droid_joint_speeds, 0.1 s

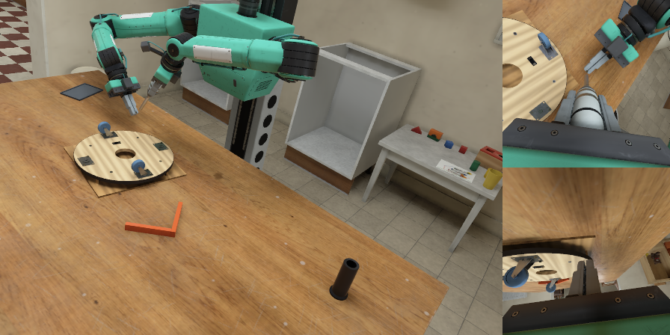R joints 62 56 -75 121 -83 52 -35, 475 -101 82, 0 71 -70, -100 0 1, 2. L joints 113 35 -107 119 -69 47 22, 471 1 213, 0 -53 -85, -82 -49 30, 35. Torso joints 541. Base. Camera 1305 999 752, -71 -47 -52, -63 75 19

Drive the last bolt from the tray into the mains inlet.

[0.00, 0.00, 0.00, 0.00, 0.00, 0.00, 0.00, 1.00, 0.00, 0.00, 0.00, 0.00, 0.00, 0.00, 0.00, 1.00, 0.000, 0.000, 0.000, 0.00]
